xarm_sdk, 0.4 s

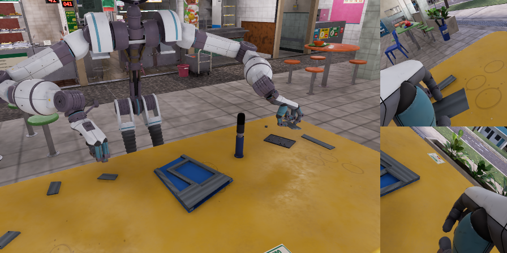R 597 -324 931, 0 -1 -100, 94 34 0, 2, tips 24 42 133, 27 75 136, 9 55 93. L 656 592 901, 20 5 -98, -19 -98 -9, 20, tips 25 -31 133, 25 -86 135, 9 -56 78. Base. Camera 1529 -368 1458, -83 38 -42, 43 90 -3
right.set_servo_cartesian([597.4, -324.3, 930.6, -179.8, 0.3, 110.2])
right.set_gripper_position(17)
right.move_thumb(23.7, 41.9, 133.1)
right.move_index(26.5, 74.7, 135.7)
right.move_middle(8.7, 54.6, 93.0)
left.set_servo_cartesian([656.3, 591.7, 900.7, -175.0, -11.1, -11.8])
left.set_gripper_position(143)
left.move_thumb(24.8, -30.8, 132.8)
left.move_index(25.1, -86.3, 135.4)
left.move_middle(8.5, -56.2, 78.1)
base.move(0.0, 0.0, 0.0)

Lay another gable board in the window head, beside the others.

right.set_servo_cartesian([597.3, -324.3, 930.4, -179.9, 0.2, 110.2])
right.set_gripper_position(16)
right.move_thumb(23.6, 42.0, 133.0)
right.move_index(26.3, 74.6, 135.6)
right.move_middle(8.7, 54.7, 93.1)
left.set_servo_cartesian([702.2, 506.0, 919.7, -174.3, -11.6, -20.1])
left.set_gripper_position(36)
left.move_thumb(25.3, -36.4, 130.5)
left.move_index(26.0, -79.4, 132.9)
left.move_middle(8.5, -56.2, 78.0)
base.move(-0.1, -0.1, 0.0)
